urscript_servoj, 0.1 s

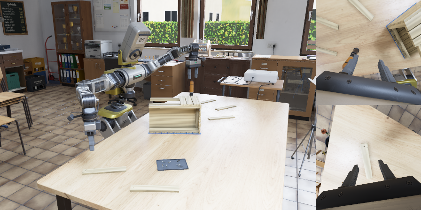R joints 131 86 -130 46 -89 93 101, 289 -725 133, 0 0 -100, -62 79 0, 58. L joints 128 49 -106 95 -65 101 20, 431 248 291, 0 0 -100, -42 -91 0, 58. Torso joints 319. Base. Camera 1053 -1594 662, -42 86 -29, 90 44 0
servoj([2.2903, 1.5042, -2.2666, 0.7942, -1.5565, 1.6153, 1.7553]) # right
rq_move(121) # right
servoj([2.2262, 0.8556, -1.8464, 1.6549, -1.1274, 1.7649, 0.3482]) # left
rq_move(120) # left
set_torso([0.319])
set_base([0.000, 0.000, 0.0000])

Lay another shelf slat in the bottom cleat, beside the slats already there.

servoj([2.2814, 1.5002, -2.2698, 0.7912, -1.5467, 1.6082, 1.7553]) # right
set_base([0.000, 0.000, -0.0003])
